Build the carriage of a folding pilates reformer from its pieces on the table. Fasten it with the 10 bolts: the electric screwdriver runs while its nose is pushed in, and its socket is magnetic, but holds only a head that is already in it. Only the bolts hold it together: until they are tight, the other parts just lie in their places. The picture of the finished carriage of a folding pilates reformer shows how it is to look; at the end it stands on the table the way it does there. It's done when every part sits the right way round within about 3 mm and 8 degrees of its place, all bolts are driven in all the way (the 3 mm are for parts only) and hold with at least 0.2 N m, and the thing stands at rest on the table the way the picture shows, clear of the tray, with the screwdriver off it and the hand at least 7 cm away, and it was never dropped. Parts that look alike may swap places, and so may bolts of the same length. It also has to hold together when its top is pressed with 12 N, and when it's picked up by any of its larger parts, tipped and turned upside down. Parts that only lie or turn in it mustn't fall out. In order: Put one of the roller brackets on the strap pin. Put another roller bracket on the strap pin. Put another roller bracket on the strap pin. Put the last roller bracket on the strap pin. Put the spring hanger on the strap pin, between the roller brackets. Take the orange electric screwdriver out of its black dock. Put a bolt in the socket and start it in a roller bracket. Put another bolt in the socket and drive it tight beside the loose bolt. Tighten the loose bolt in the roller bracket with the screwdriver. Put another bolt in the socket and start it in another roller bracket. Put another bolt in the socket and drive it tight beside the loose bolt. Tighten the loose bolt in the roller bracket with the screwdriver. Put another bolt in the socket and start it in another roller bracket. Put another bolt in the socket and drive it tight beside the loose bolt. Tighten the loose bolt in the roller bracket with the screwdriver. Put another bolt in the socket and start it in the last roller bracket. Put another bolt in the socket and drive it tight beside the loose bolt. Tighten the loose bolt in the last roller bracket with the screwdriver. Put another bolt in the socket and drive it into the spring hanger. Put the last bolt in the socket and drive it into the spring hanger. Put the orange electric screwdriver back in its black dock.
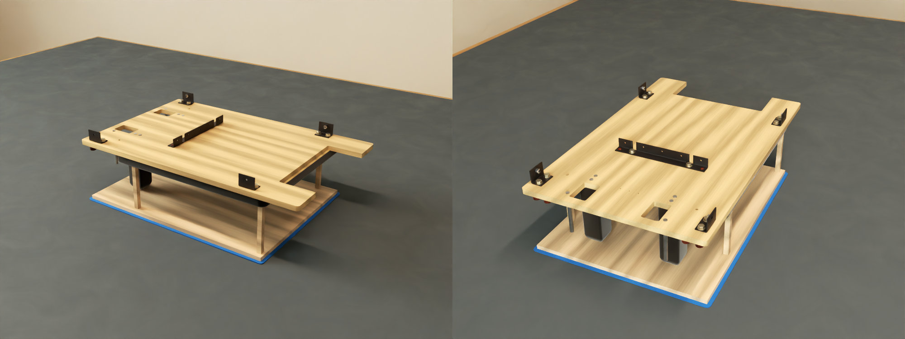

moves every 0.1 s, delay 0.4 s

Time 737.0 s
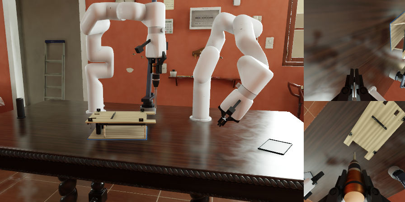C511 R508525538499600500441500580034e429471609 L570580518449581528423442526002e596466586

R507498497 L456491525531475495500
R503498499 L455492524532476495500
L457493523530478495500
L463494522528481495500
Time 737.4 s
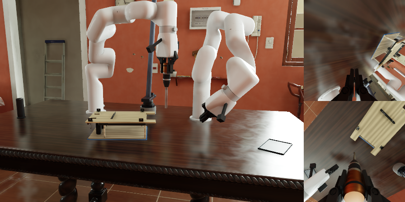C511 R517524535499600500440500580034e437478602 L552577529439570537421447469002e589464587

L469496519524485495500
L475498516520488496500
L482498511515491497500e504501498
L489499507510494498500
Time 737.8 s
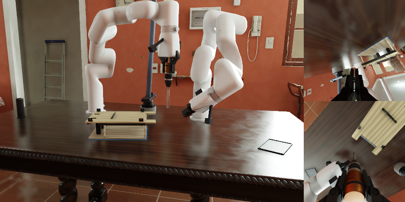C511 R518524534500600499440500580034e438479602 L535574539432558544434477428002e583463587

L495500504505497499500
L498500502
hold
L500500500500500500500
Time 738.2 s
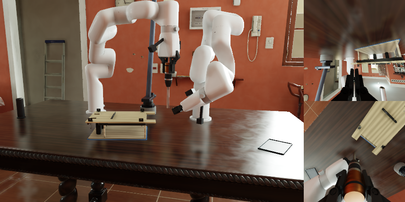C511 R517524534500600499440500580034e438479602 L527574544428551547444499417002e583463586

L500500500
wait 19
R501499501
R504498507500501500500
R508496515500502500500
R512493524499503500500
R513492528499503500500
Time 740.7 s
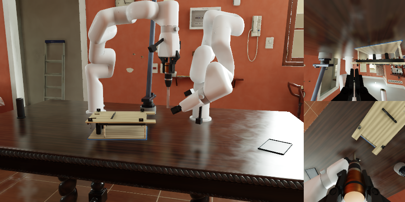C511 R517524534500600499440500580034e438479602 L526574545428550548445500417002e583463586

R513495527500503500500
R510500522501503500500
R505506513
R501508505
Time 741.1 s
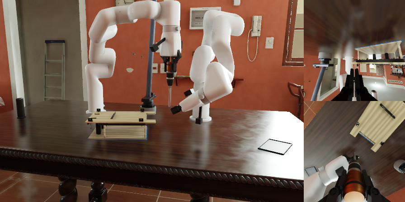C511 R521523541500600499443501582034e438476606 L526574545428550548445500417002e583463586

R498506499
hold
R500499500
hold
